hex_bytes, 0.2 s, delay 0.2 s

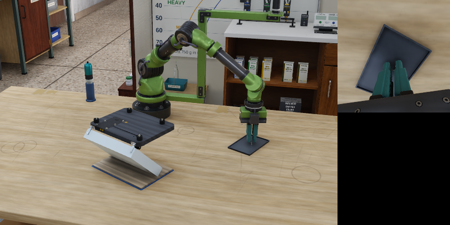R 310 815 1614, 0 100 -2, 100 0 -2, 10. Camera 840, 0 40 92, 100 1 0

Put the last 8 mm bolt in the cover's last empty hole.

80880680F800800800E46
